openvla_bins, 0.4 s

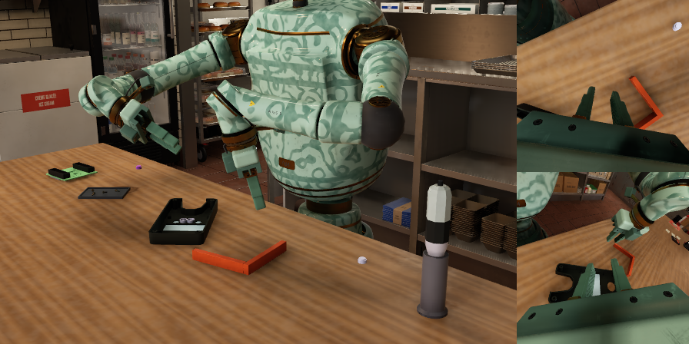R -184 -59 1385, 82 53 -20, -2 -33 -94, 30. L 1 57 1297, 27 91 31, 8 30 -95, 29. Base. Camera 1266, -2 -96 -28

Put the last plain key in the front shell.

150 126 100 104 125 93 76 189 137 88 131 120 95 61 128 128 128
